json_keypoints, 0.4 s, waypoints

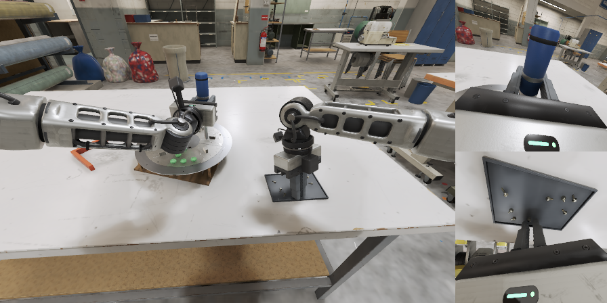R 415 -212 18, -29 -14 -95, 45 -89 0, 9. L 650 22 182, 96 -27 -1, -27 -96 0, 34. Base. Head -4 38. Camera 126 -6 390, 79 -6 -62, -7 -100 0
{"right": {"points": [449.6, -194.7, 131.3, 408.1, -198.8, 17.8, 421.3, -225.1, 17.7]}, "left": {"points": [534.6, 55.1, 183.1, 642.7, -3.4, 182.0, 657.3, 48.1, 182.0]}, "base": [0.0, 0.0, 0.000], "head": [-0.072, 0.665]}

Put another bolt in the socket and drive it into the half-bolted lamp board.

{"right": {"points": [449.7, -195.0, 130.3, 410.3, -202.8, 16.7, 419.3, -221.1, 16.7]}, "left": {"points": [535.1, 55.4, 183.0, 647.8, 13.1, 182.1, 653.2, 32.3, 182.1]}}
